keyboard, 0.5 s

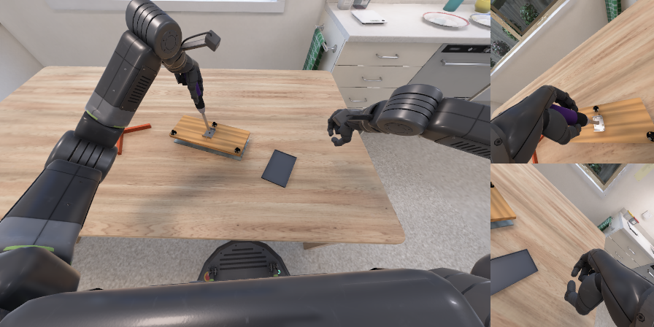R 274 397 343, 0 100 -1, -6 1 100, 1, tips 17 35 106, 18 59 107, 6 43 74, -10 40 66, -21 39 60. L -151 330 464, 3 100 -8, 5 -8 -100, 23, tips 14 -26 124, 23 -63 125, 6 -64 125, -10 -43 56, -22 -42 51. Base. Head -3 53. Camera 560, 0 85 53, 100 0 0

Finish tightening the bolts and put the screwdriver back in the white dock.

L> d13 f7 s8 i1 j4 x15
